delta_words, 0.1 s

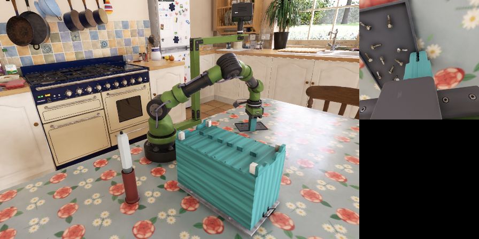R 349 485 998, 0 100 1, 6 1 -100, 3. Camera 500, -2 39 92, 100 5 0

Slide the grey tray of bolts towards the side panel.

R left 2 down 1 near 25 tipnear 1 cw 1 close 3
